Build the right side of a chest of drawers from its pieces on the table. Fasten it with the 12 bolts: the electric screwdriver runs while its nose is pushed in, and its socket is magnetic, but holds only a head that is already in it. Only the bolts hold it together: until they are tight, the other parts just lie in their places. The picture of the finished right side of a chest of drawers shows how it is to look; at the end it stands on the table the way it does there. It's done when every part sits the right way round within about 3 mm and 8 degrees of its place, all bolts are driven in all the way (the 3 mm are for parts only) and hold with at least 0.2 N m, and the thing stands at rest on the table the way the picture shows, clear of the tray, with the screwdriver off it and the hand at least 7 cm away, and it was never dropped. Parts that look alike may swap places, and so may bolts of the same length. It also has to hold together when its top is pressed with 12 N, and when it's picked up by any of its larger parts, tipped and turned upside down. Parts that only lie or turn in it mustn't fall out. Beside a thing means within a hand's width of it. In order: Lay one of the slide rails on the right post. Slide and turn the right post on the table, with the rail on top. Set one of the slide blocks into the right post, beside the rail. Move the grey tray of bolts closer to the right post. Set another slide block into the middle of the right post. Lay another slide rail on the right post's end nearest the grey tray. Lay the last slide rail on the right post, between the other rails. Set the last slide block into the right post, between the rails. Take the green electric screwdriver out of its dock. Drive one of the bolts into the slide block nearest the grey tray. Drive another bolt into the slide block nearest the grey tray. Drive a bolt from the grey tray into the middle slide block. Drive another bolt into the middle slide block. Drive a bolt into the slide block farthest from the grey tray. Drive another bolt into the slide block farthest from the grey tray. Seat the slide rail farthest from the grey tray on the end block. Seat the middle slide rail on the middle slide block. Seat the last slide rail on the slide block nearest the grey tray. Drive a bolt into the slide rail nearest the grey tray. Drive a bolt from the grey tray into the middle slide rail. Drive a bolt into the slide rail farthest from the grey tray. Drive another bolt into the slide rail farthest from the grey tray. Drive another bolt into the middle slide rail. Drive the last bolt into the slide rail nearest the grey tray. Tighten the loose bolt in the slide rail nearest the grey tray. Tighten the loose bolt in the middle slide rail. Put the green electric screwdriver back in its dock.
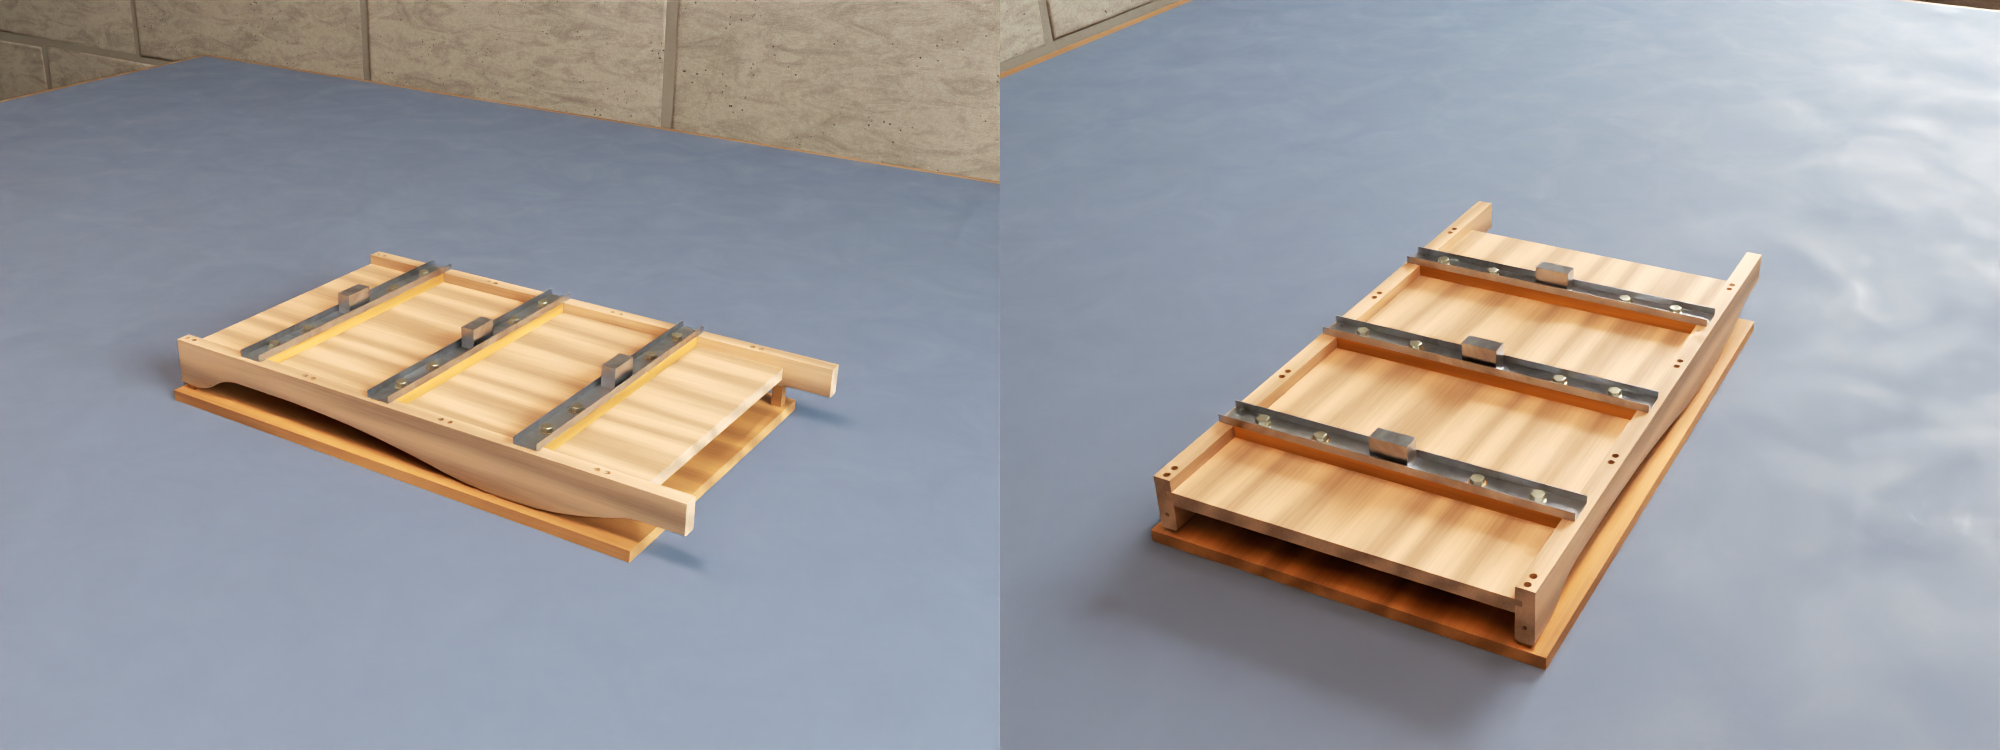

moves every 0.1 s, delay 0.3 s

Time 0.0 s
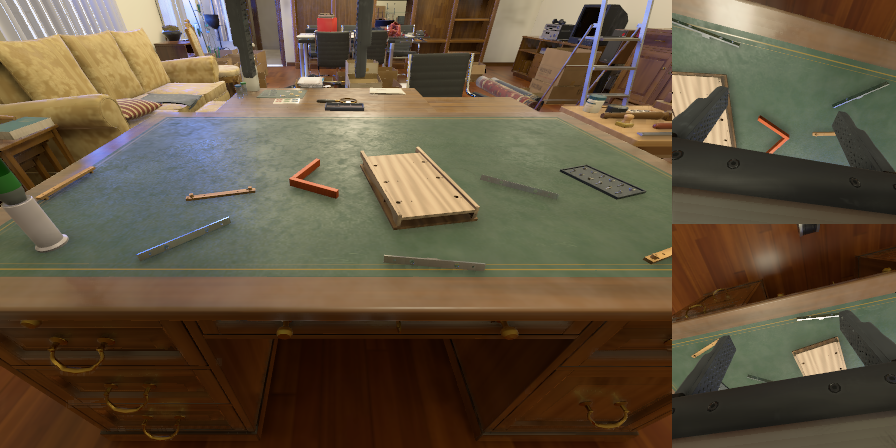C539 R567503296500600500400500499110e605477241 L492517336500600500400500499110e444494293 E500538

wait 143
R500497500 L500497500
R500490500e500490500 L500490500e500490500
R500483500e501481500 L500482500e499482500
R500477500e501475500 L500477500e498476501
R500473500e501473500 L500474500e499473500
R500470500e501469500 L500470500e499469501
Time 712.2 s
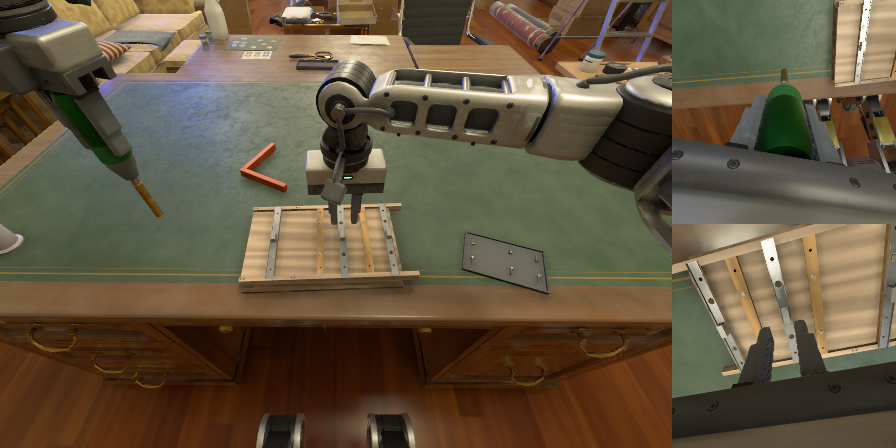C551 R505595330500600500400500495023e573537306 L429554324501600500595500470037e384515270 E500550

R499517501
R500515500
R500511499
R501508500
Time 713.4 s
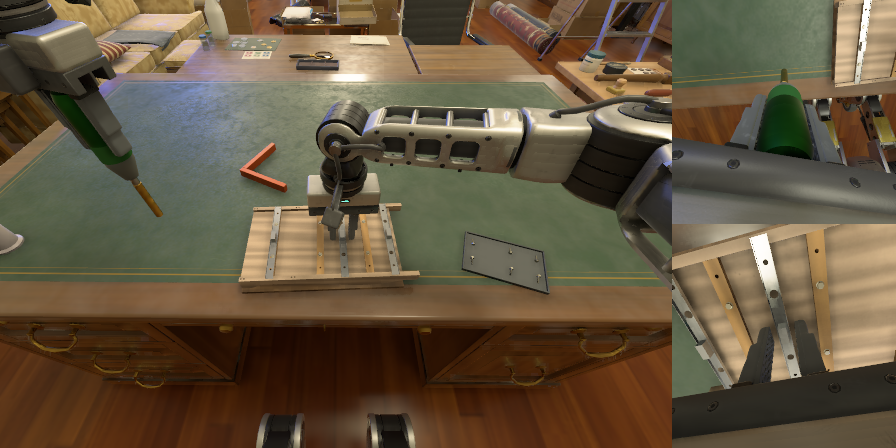C551 R504606330501600500400500494023e571542306 L429554324501600500595500470037e384515270 E500550

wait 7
R500497500
R500491499
R498484499
R492476500
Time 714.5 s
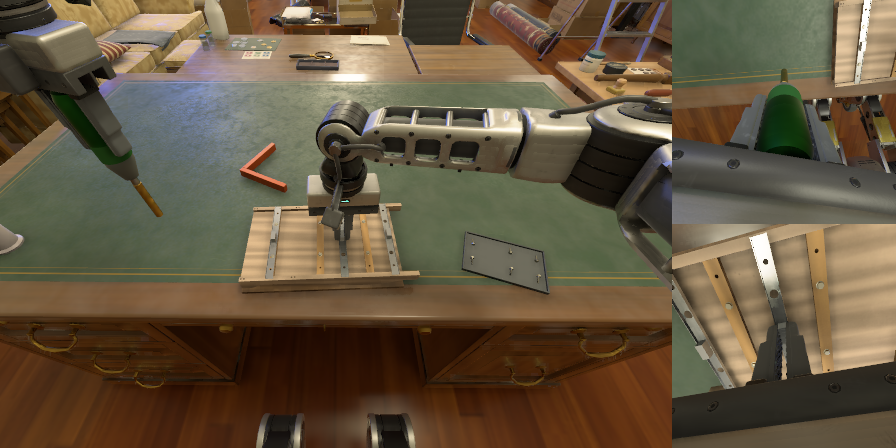C551 R504607330501600500400501494006e571543306 L429554324501600500595500470037e384515270 E500550

R485473501
R481478500
R481487499
R484500500
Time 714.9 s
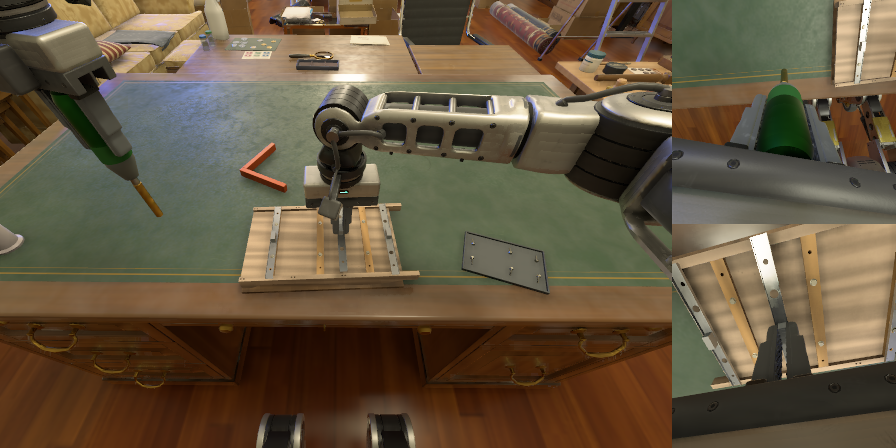C551 R503600330500600500400500494006e570539306 L429554324501600500595500470037e384515270 E500550

R489509501
R495512501
R499509500
R500505500
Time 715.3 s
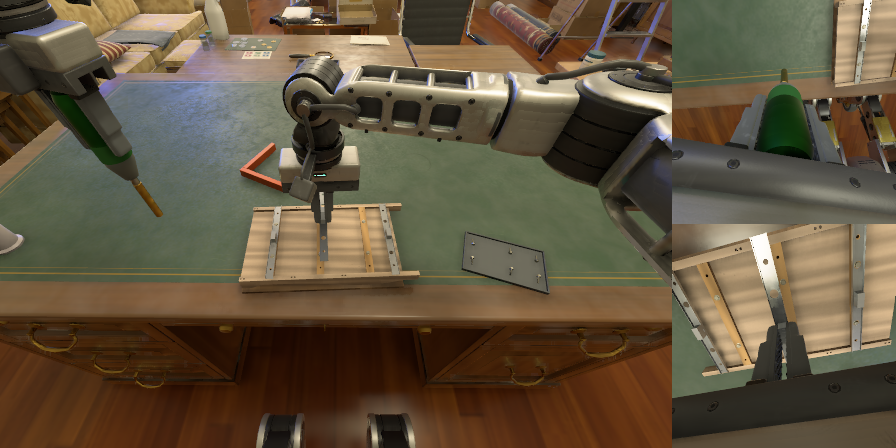C551 R495594330501600500400501494006e563537308 L429554324501600500595500470037e384515270 E500550

hold
hold
hold
hold
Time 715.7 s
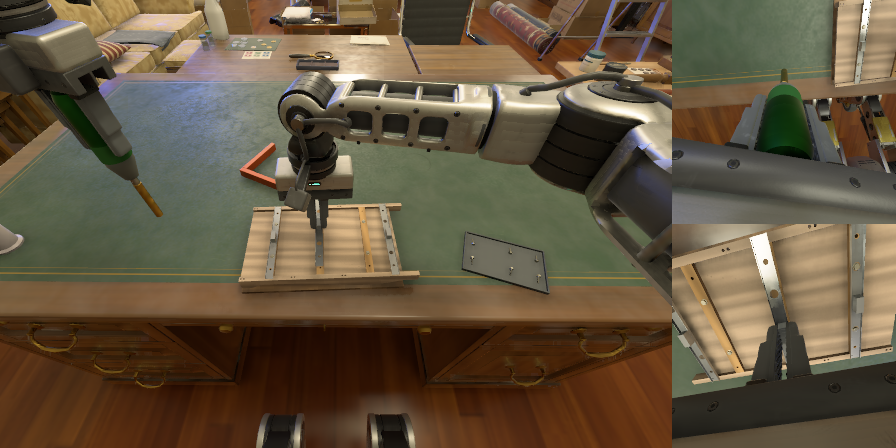C551 R494598330501600500400501494006e562539308 L429554324501600500595500470037e384515270 E500550

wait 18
R500501500
R500504499
R500508499
R501512499501501501500
R501513500
R501511500
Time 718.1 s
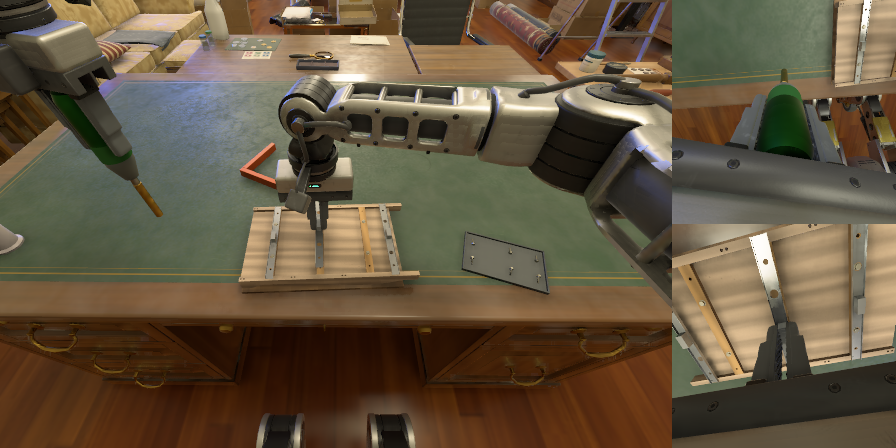C551 R494599330500600500400500494006e562539307 L429554324501600500595500470037e384515270 E500550

R500507500
R500504499
R500503500
hold
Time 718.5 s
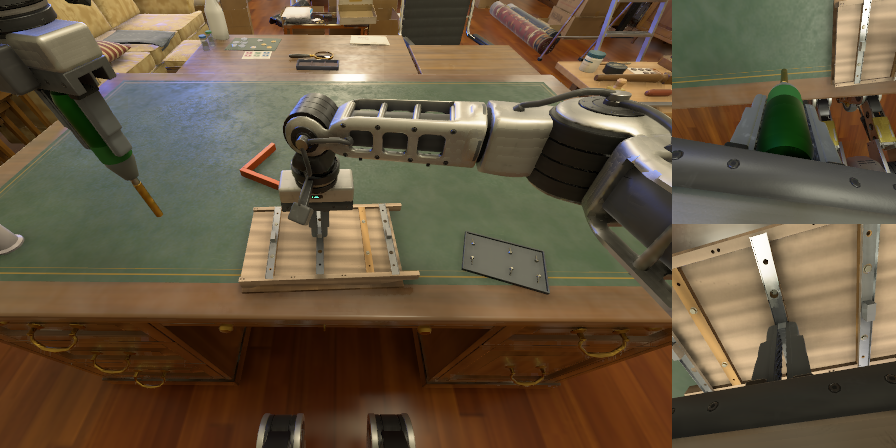C551 R494604330500600500400500495006e562542307 L429554324501600500595500470037e384515270 E500550

R500501501
R500501500
R500502499
hold
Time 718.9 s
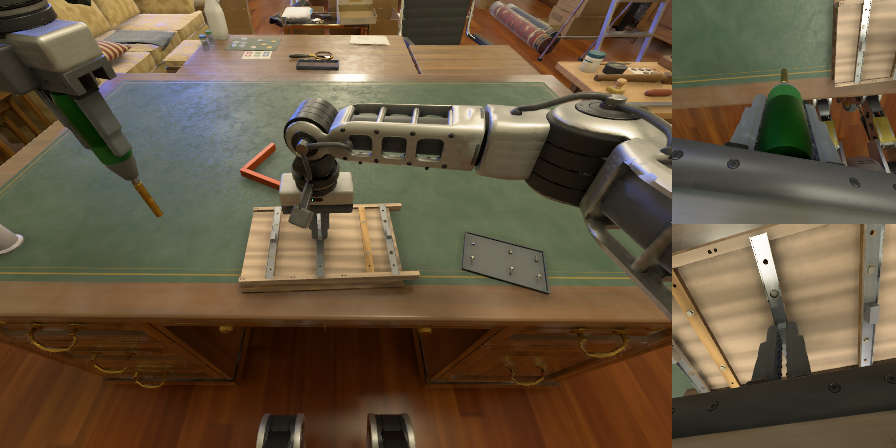C551 R494606330500600500400500495006e562542307 L429554324501600500595500470037e384515270 E500550

R500501500
R500501501
R499502501
R499501499
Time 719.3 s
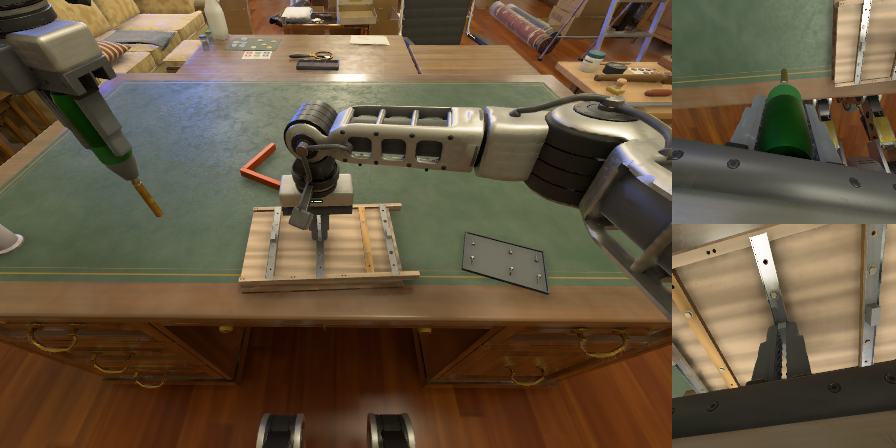C551 R494606330500600501400500495006e562543307 L429554324501600500595500470037e384515270 E500550

R500501499
R501501500
R501500501
R499500500
hold
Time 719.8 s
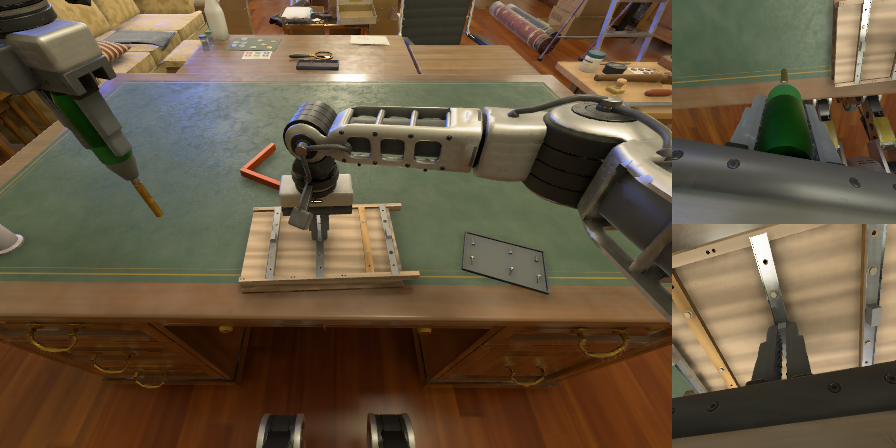C551 R494606330500600500400500495006e562543307 L429554324501600500595500470037e384515270 E500550

R500500500
R501500500
R500500501
R499501501
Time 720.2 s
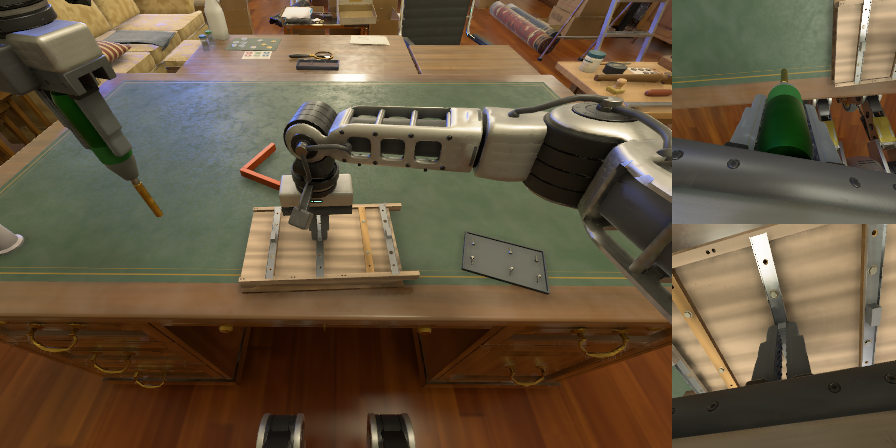C551 R494606330500600500400500495006e562543307 L429554324501600500595500470037e384515270 E500550

R499501500
hold
R500501500
hold
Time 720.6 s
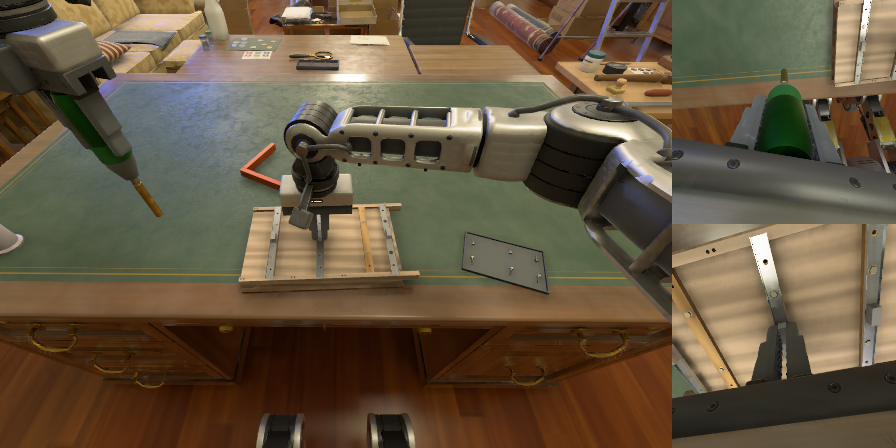C551 R494606330500600500400500495006e562543307 L429554324501600500595500470037e384515270 E500550

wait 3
R500501500501500500514
R500501500501500500513
hold
R500500500500500500500
hold
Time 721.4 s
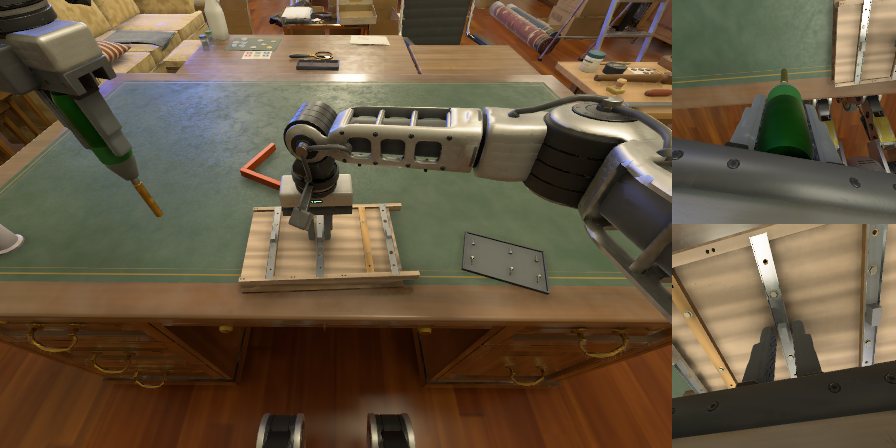C551 R494607330500600501400500495020e562543307 L429554324501600500595500470037e384515270 E500550

hold
R500499499
R500497499500500500504
R500494500500500500516
R500488500
R500482499
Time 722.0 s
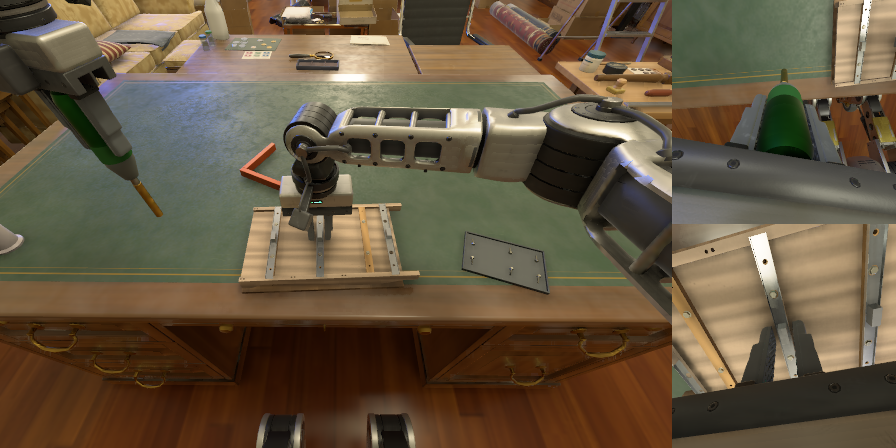C551 R494607330500600501400500495019e562543307 L429554324501600500595500470037e384515270 E500550

R501478500
R501479500
R500484499
R499489499
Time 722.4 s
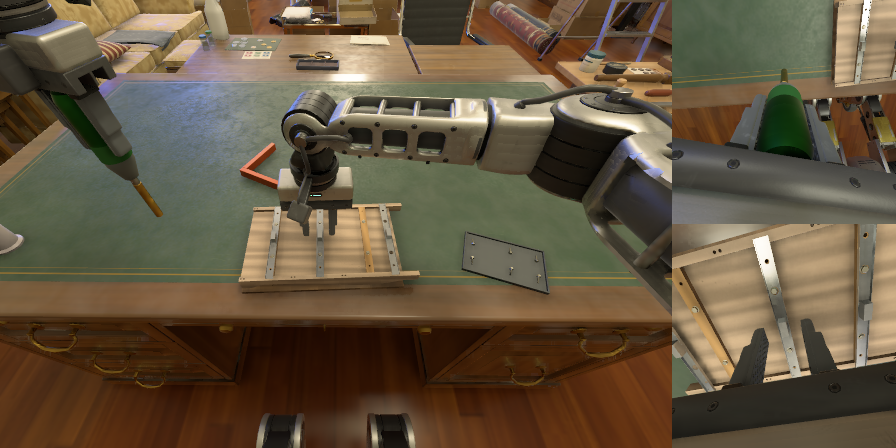C551 R494602330500600501400500495035e562540307 L429554324501600500595500470037e384515270 E500550

hold
R500499499
hold
hold
